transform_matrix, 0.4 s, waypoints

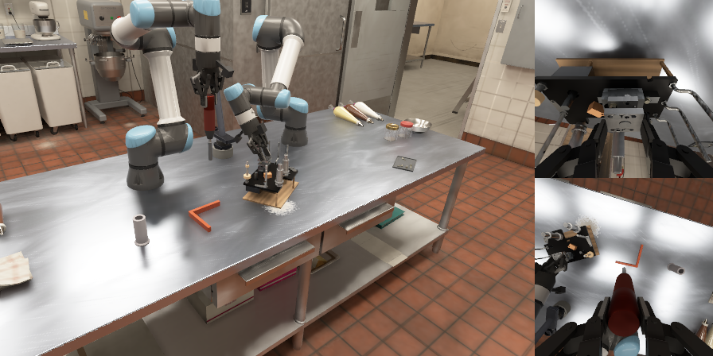R 414 -308 431, -1 0 -100, 26 -97 0, 37. L 360 -28 148, 43 25 -87, -50 87 0, 45. Camera 1461 -911 775, -68 56 -46, 62 79 4
right matrix: 0.966 0.259 -0.015 0.414 0.259 -0.966 -0.002 -0.308 -0.015 -0.002 -1.000 0.431; gripper: 0.037
left matrix: -0.751 -0.501 0.431 0.360 -0.432 0.865 0.254 -0.028 -0.500 0.005 -0.866 0.148; gripper: 0.045

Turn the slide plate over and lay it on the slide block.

right matrix: 0.966 0.259 -0.009 0.414 0.258 -0.966 -0.007 -0.308 -0.011 0.005 -1.000 0.433; gripper: 0.000
left matrix: -0.759 -0.501 0.417 0.360 -0.436 0.865 0.246 -0.028 -0.484 0.005 -0.875 0.143; gripper: 0.036
